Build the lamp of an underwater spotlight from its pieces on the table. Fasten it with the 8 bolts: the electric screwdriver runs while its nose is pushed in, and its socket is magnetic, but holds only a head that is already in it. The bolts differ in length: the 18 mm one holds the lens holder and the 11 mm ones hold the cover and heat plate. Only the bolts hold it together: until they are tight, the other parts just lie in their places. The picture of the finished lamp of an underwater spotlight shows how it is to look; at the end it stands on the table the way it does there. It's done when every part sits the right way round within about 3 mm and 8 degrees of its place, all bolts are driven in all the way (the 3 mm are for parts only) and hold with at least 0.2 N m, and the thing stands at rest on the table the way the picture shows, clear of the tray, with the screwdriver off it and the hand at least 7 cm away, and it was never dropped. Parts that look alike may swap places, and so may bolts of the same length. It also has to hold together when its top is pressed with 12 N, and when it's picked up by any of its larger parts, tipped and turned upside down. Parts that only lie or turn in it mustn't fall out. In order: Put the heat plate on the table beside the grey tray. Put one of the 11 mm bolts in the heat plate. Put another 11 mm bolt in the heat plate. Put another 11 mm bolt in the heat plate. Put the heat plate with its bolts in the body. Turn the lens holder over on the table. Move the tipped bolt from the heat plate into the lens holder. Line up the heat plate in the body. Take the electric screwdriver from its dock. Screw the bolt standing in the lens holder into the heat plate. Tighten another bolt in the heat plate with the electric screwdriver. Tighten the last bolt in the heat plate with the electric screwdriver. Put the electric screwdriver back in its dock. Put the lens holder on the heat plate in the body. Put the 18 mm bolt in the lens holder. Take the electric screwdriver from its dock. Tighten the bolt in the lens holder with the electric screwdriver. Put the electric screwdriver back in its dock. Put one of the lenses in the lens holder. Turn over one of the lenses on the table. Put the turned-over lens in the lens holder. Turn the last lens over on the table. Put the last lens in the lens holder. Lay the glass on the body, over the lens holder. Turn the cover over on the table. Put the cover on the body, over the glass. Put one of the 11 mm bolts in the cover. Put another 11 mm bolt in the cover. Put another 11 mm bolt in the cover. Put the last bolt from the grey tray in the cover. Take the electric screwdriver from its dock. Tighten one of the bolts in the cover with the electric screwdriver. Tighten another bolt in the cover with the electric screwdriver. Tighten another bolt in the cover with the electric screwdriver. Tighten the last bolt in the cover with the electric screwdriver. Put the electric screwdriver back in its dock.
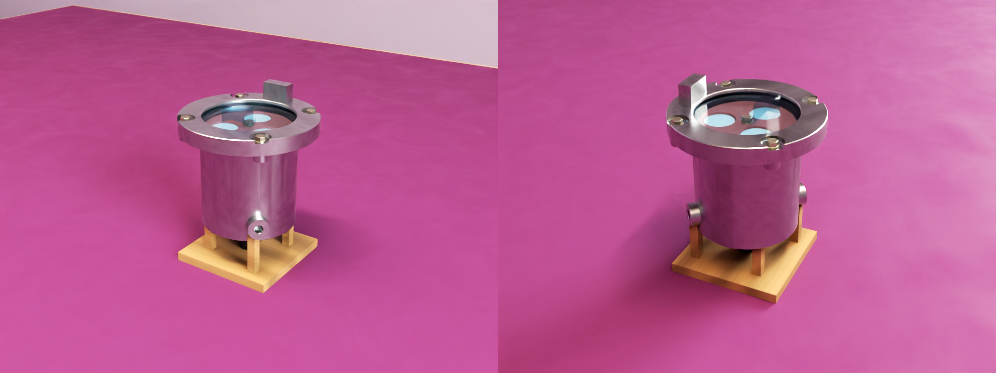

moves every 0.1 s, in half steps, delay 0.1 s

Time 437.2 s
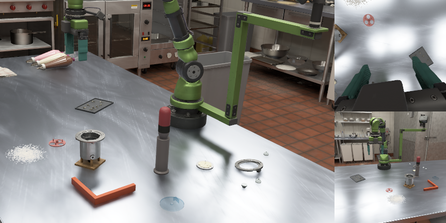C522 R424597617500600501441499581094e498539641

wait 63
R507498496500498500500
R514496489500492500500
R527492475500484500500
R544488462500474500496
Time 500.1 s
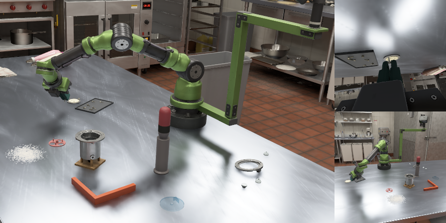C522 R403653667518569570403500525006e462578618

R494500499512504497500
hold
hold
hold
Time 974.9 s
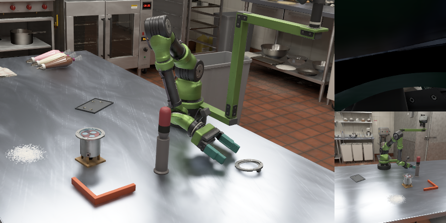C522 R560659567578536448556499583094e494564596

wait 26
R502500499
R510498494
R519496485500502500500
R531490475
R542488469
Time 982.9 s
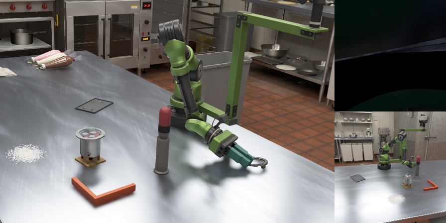C522 R574660556577535447557499582018e504566590

R498500501500500500495
hold
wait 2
R500500500499500503540
R500500500499500503540
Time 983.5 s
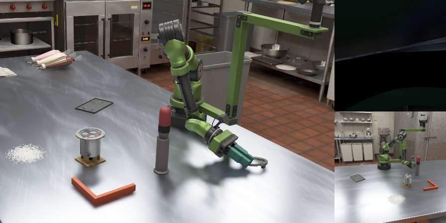C522 R574660556577535446558499582018e504566590

R500500500500498500540
R500500500500498500540
R500500500500500500540
R500500500500500500538
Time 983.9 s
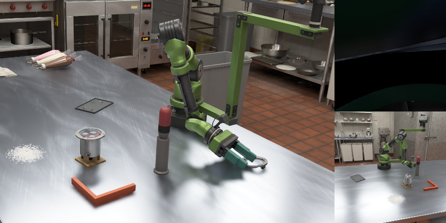C522 R573660556577535447557499582058e504566590

hold
hold
hold
hold
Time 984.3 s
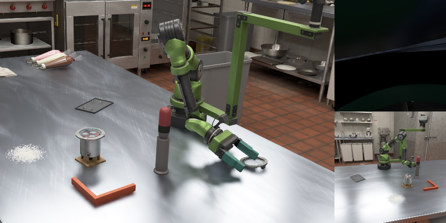C522 R573660556577535447557499582094e504566590

R500498500
R500494500
R498484501
R495470503
R487464509
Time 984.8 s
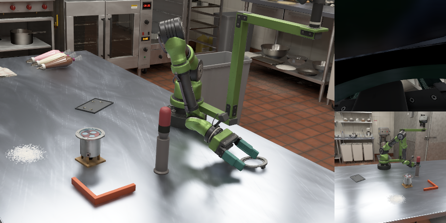C522 R573658557577535447557499582094e505564591

R476464518
R465476527
R458500531498500501500
R460522533
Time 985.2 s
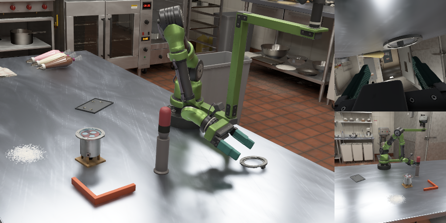C522 R568651560577535447557499582094e503556599

R465534530
R475534521
R486528511500498500500
R493518504
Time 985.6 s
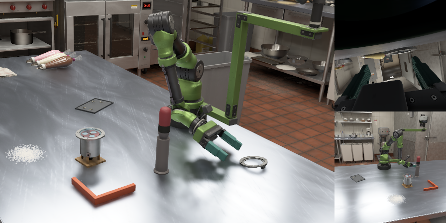C522 R561657567577535447557500582094e495562597

hold
R499500498
hold
R500500500
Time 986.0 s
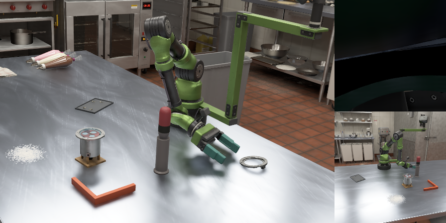C522 R560659567577535447556500583094e493564596

hold
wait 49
R500498500501498502500
R504496502502492503500
R509492503503482508500
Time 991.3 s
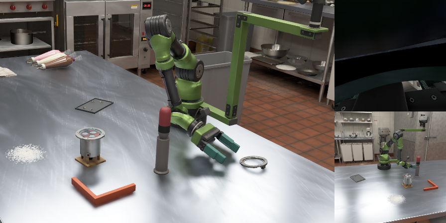C522 R560659567578536448555500583094e494564597

R514486503505468511500
R517482504508456516500
R518480505507446522500
R516480506506442525500
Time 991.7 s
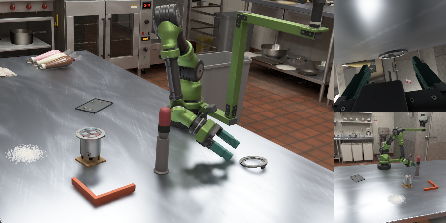C522 R563656568584546473531501595094e500556601

R514480507504440528500
R514480507501440528500
R515482505497440525500
R512488504495440525500
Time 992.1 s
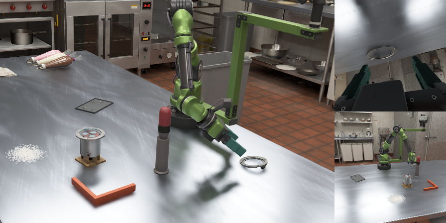C522 R566651569576564511485501599094e512549604

R511492502492440524500
R510494501489440524500
R509494499486438523500
R509494499484440520500
